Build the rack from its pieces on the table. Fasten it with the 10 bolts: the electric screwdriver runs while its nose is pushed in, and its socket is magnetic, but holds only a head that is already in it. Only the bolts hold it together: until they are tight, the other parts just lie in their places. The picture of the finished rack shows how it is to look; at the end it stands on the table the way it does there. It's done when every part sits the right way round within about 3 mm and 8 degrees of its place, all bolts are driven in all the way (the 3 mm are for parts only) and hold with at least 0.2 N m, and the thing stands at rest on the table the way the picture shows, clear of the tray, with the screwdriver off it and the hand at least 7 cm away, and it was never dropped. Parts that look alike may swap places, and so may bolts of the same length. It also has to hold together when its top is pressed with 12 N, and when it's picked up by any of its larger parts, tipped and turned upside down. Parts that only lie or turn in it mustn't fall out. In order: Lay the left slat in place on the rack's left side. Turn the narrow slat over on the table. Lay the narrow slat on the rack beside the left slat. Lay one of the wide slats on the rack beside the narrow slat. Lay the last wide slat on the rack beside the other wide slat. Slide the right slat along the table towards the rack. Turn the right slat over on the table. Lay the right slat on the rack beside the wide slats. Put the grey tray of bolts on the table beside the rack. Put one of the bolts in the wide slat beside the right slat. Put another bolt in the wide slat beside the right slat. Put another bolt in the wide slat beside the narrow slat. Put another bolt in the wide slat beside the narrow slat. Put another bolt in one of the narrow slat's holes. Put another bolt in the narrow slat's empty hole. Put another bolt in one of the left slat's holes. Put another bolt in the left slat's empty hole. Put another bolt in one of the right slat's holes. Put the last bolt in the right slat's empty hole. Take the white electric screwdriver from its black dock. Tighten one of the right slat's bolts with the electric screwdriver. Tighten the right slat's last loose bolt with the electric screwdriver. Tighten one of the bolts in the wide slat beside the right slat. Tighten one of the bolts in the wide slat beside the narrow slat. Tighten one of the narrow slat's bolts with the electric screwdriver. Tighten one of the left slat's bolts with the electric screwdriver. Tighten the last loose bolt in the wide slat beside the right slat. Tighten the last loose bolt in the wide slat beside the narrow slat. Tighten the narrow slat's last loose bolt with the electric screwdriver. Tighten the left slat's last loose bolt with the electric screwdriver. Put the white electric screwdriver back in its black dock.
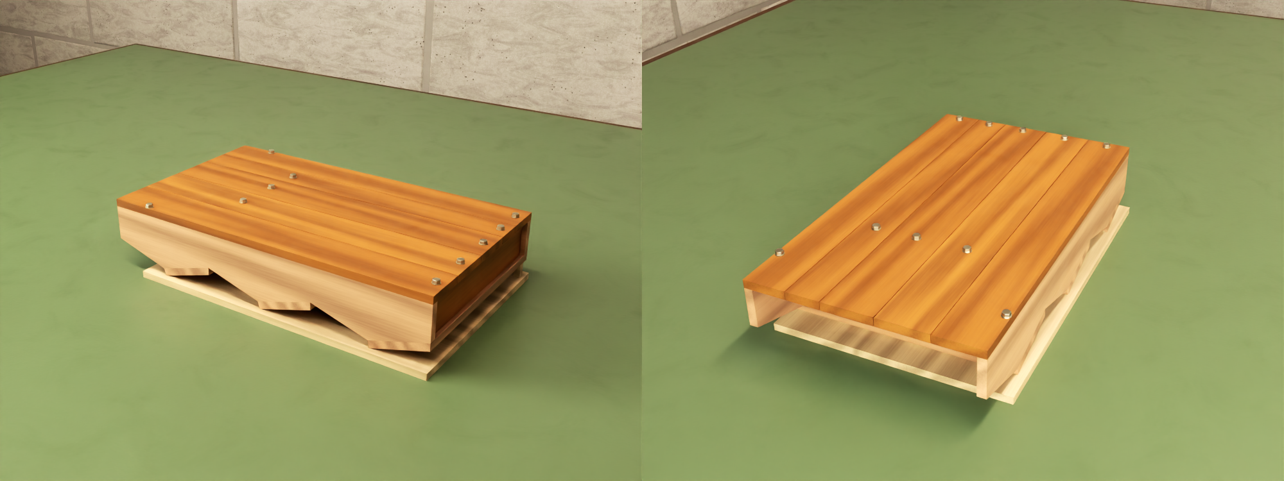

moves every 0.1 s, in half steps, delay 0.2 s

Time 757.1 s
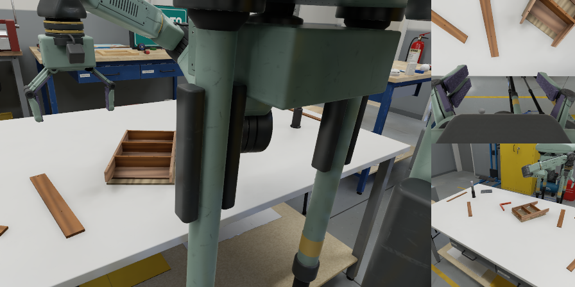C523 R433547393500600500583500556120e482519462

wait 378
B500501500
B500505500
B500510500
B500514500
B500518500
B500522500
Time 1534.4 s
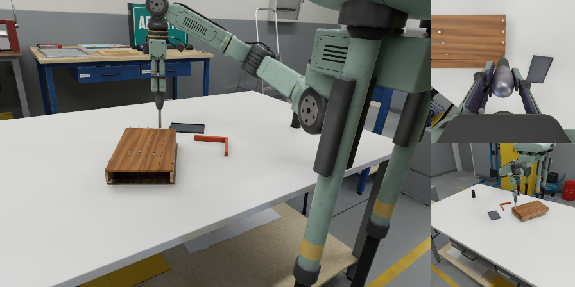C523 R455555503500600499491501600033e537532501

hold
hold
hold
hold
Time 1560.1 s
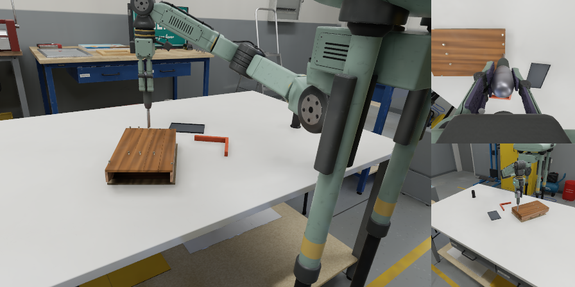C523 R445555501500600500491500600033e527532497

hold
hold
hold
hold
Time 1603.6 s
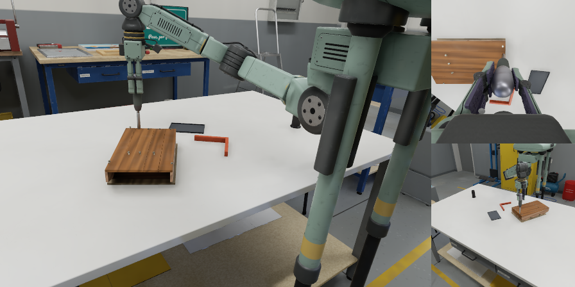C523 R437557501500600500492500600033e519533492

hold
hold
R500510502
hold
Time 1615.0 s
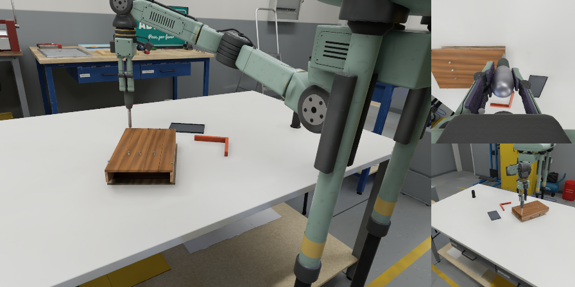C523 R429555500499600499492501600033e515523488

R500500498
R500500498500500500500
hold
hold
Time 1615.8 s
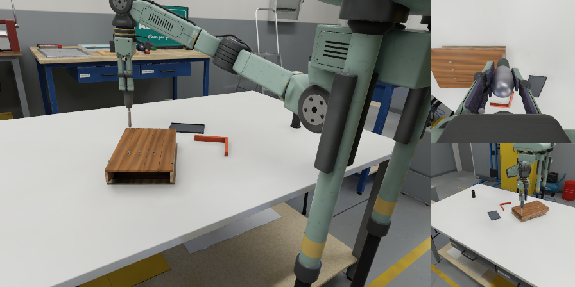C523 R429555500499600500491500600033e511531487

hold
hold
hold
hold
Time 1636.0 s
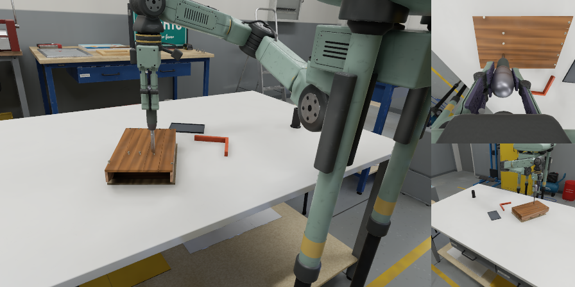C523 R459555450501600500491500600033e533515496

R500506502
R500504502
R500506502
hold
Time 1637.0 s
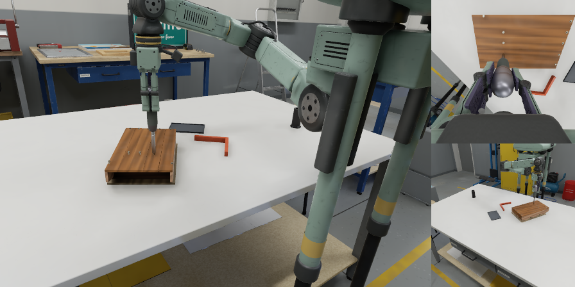C523 R459555450501600500491500600033e533516496

hold
hold
hold
Re453610506
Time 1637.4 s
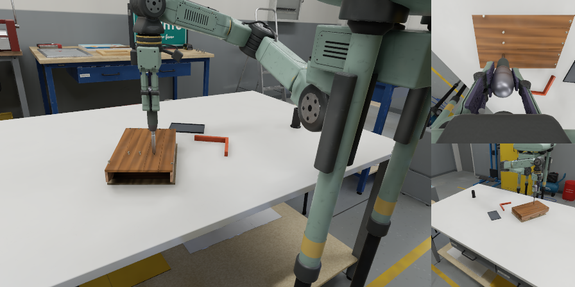C523 R459555450501600500491500600033e533516496

hold
hold
hold
hold
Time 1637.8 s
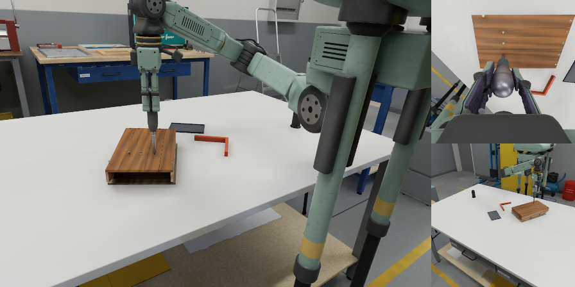C523 R459555451502600500491500600033e527529497

hold
hold
hold
hold
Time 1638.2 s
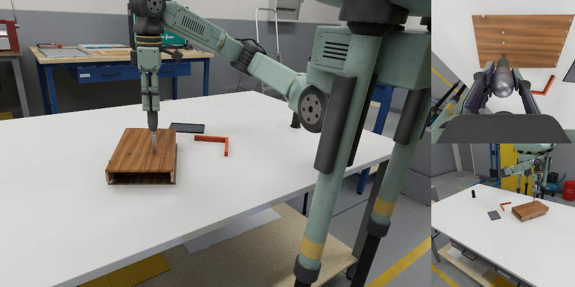C523 R459555450501600500491500600033e527529497

hold
hold
hold
hold
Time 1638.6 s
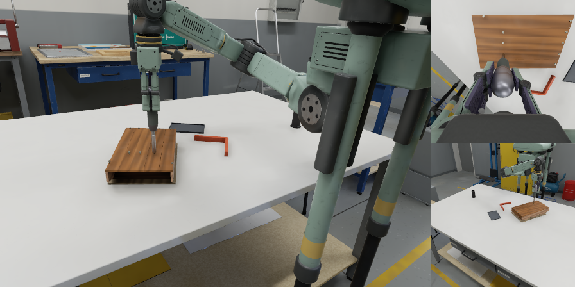C523 R459555450501600500491500600033e527529497

hold
hold
hold
hold
hold
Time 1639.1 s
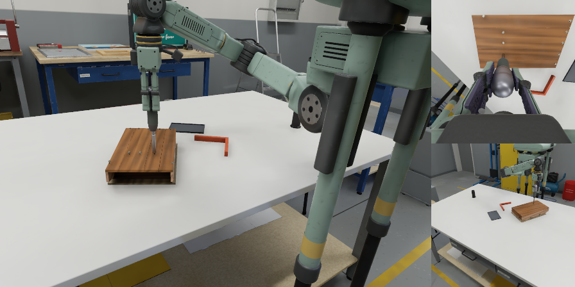C523 R459555450501600500491500600033e527529497

hold
hold
hold
hold
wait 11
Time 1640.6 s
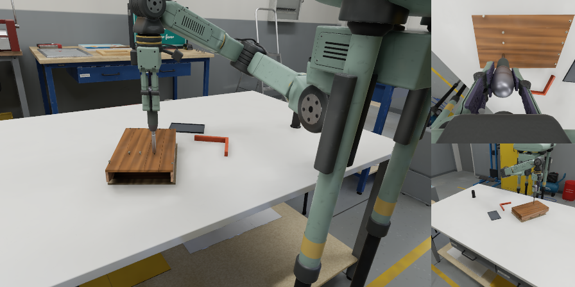C523 R459555450501600500491500600033e527529497

R500504500
R500506500
R500508500
R500508500
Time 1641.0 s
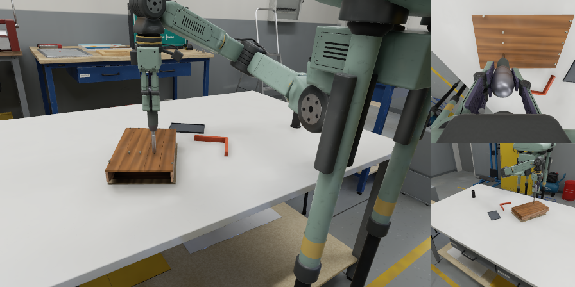C523 R459556450501600500491500600033e527529497

R500508500
hold
hold
hold
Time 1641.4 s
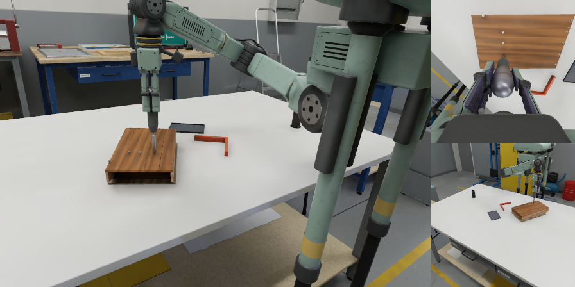C523 R459556450501600501491499600033e527530497

R500506500
hold
hold
hold
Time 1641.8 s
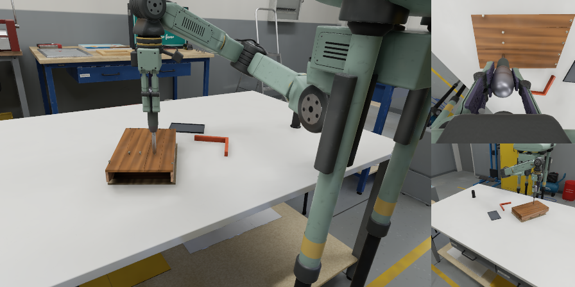C523 R459556451501600501491499600033e528530497

R498506500
hold
R500506500
R500506500
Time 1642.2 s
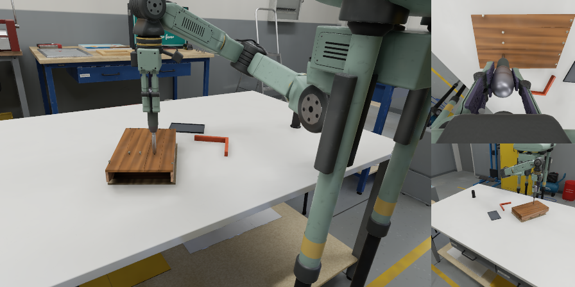C523 R459556451501600501491500600033e527530497

hold
hold
hold
R500506500
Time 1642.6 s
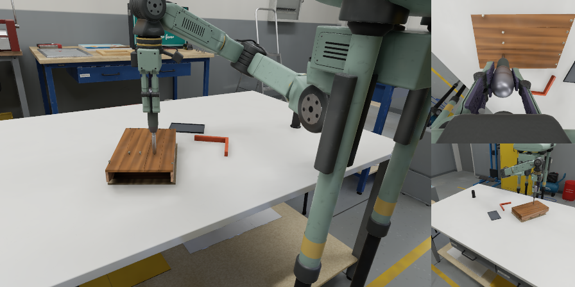C523 R459556451501600500491500600033e528530497

hold
hold
R498506500
hold
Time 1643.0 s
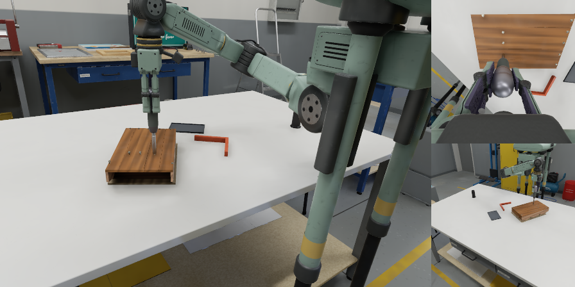C523 R459557451501600500491500600033e528530497

hold
R500506500
hold
R500506500
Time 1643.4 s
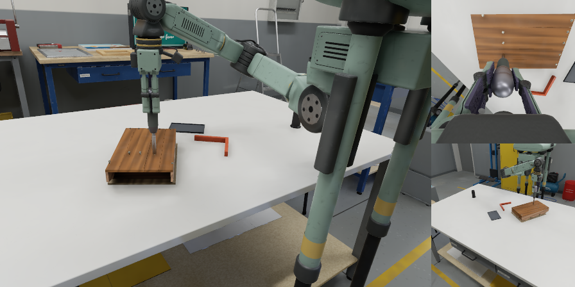C523 R459557451501600500491500600033e528530497

hold
hold
hold
R498506500
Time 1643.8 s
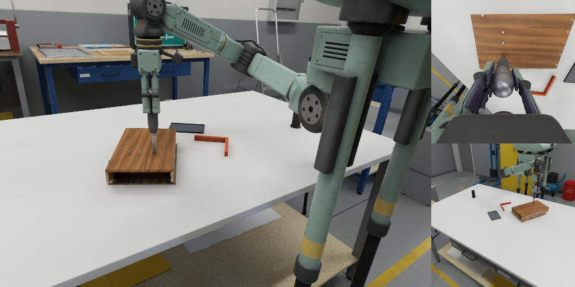C523 R459557451501600500491500600033e528530497

hold
R500508498
hold
R500506500
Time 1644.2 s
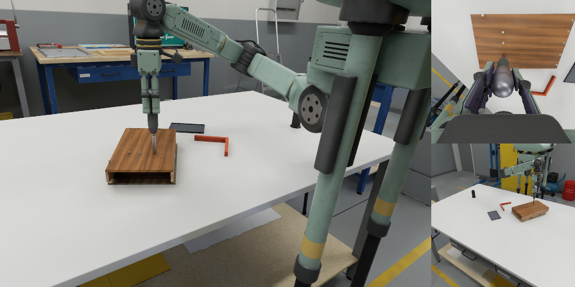C523 R459557451501600500491500600033e528530497

hold
R498506500
hold
hold
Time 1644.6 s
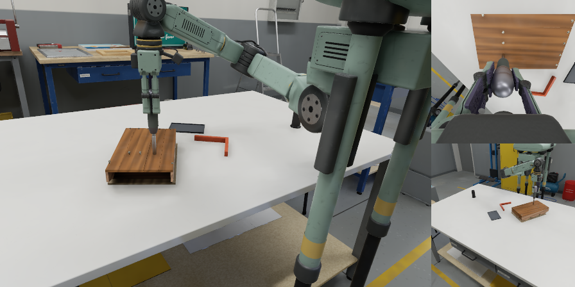C523 R459557451501600500490500600033e528531497

hold
R500508500
hold
hold
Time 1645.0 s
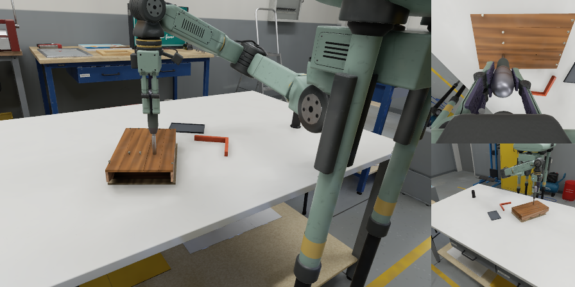C523 R459557451501600500491500600033e528531497

hold
hold
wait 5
Re482544496
hold
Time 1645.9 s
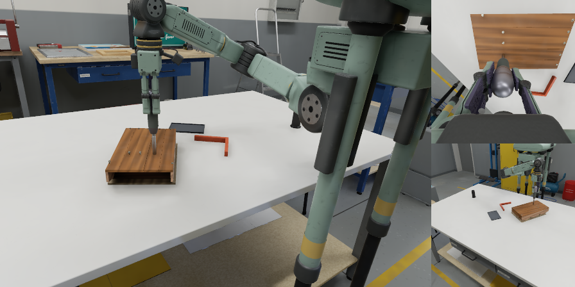C523 R459557451501600500491500600033e528531497

hold
hold
hold
hold
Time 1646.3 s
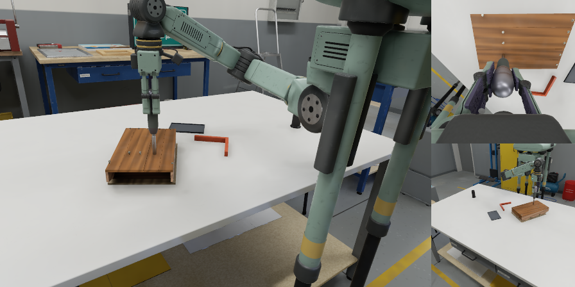C523 R459557451501600500491500600033e525536497

hold
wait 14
R499506494502500500500
R499500488508500501500e498476496
R500500474518500502500e495450490
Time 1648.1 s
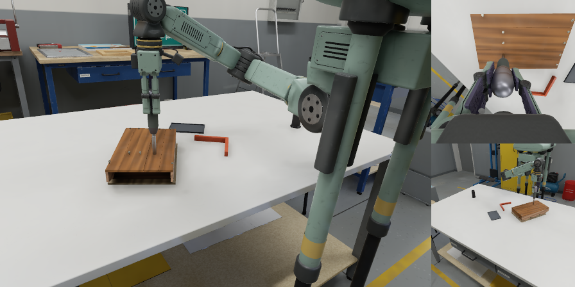C523 R459557451501600500491500600033e525536497

R501502460526500504500e488430481
R504508452534500505500e481418470
R504512450534500503500e475414460
R504514454532500503500e474418452
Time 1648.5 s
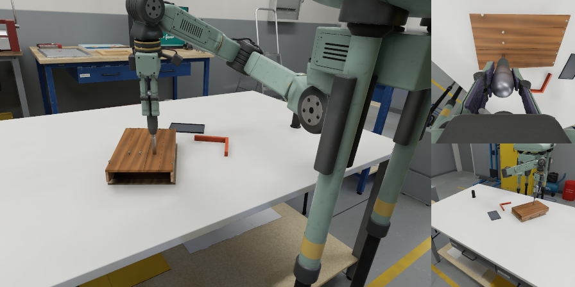C523 R460557443500598520492480598033e522521492

R504516456530500503500e468432447
R503510466524500502500
R502500480
R498486498
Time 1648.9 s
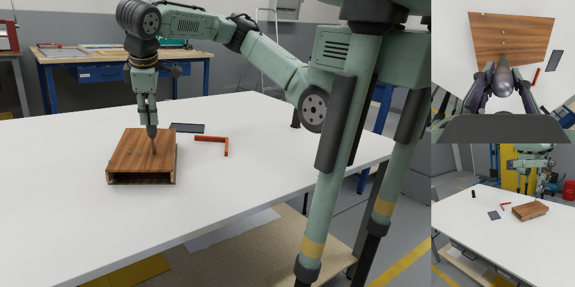C523 R461560435498591541492459591033e515507481

R495474508494500501500
R486470517486500501500
R473472530474500498500
R464474543468500497500
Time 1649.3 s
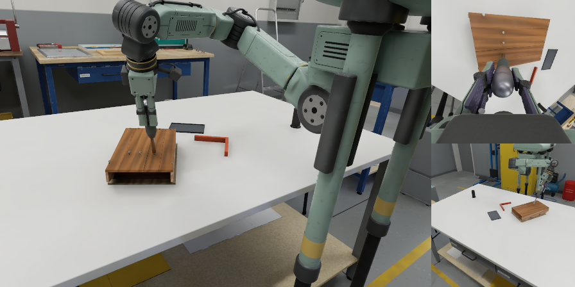C523 R460557435497592540492460591033e517507482

R460478547468500497500e522528528
R462482545468500497500e520520522
R466492539468500497500e521510518
R473502530472500500500e517508516
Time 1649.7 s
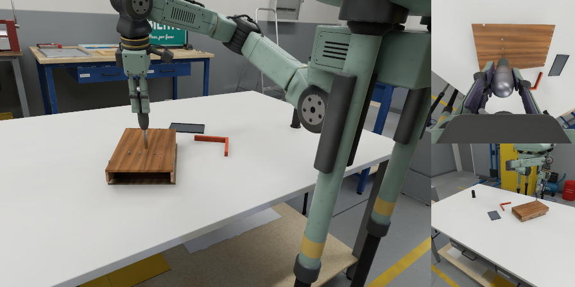C523 R452552443500598518492482598033e521513488

R484512519482500500500
R491512507
R496506502498500500500
R500500500
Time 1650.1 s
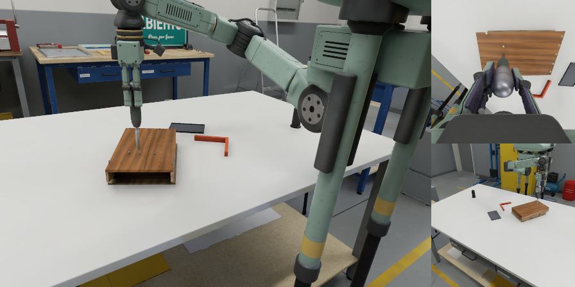C523 R447553449501600500492500600033e523516491

hold
hold
hold
hold
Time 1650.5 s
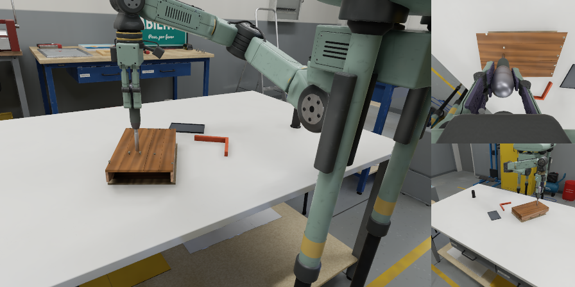C523 R447554449501600500492500600033e523516491

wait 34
R504498502
R508500503500500502500
R512502505
R510504505500500502500
R508504503
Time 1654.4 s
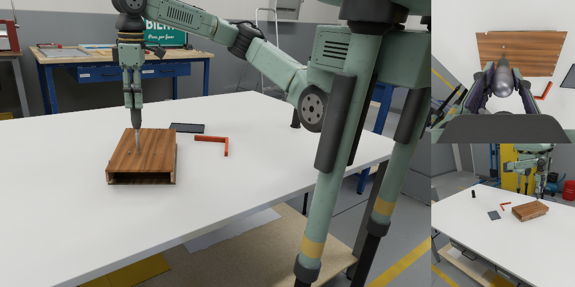C523 R449554449500600500492500600033e525516492

R504504500
R502504500
R500506500
R500504500
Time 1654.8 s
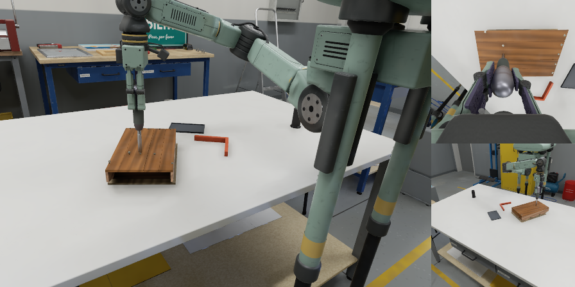C523 R450555450499600500492500600033e526517493

hold
hold
hold
hold
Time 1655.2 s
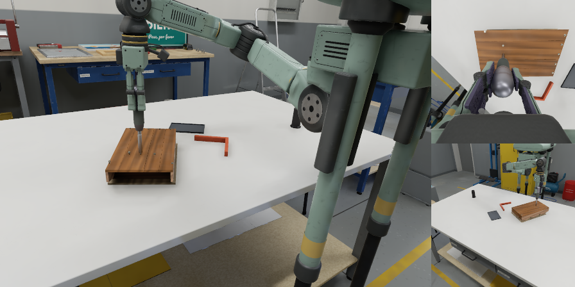C523 R450555450500600500492500600033e526517493

R502500500
hold
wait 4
Re454610500
hold
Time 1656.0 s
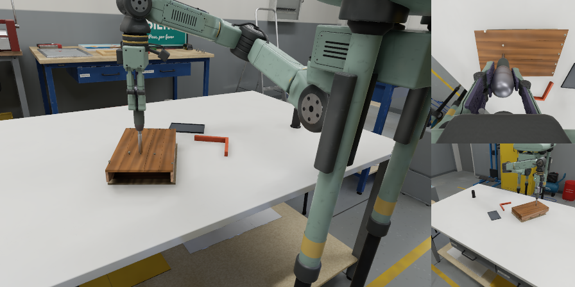C523 R450555450499600500492500600033e526517493

hold
hold
hold
hold
